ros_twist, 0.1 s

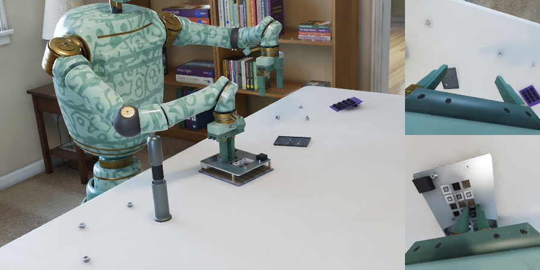R 523 -25 807, -1 0 -100, -19 -98 0, 16. L 452 365 915, 0 0 -100, 1 100 0, 110. Base. Camera 1481 -1357 1476, -58 74 -34, 80 59 -8

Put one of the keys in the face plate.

right_twist: {linear: {x: 0.005, y: 0.001, z: 0.014}, angular: {x: 0.00, y: 0.00, z: 0.00}}
right_gripper: {position: 0.012}
left_twist: {linear: {x: 0.000, y: 0.000, z: 0.000}, angular: {x: 0.00, y: 0.00, z: 0.00}}
left_gripper: {position: 0.110}
cmd_vel: {linear: {x: 0.000, y: 0.000}, angular: {z: 0.00}}
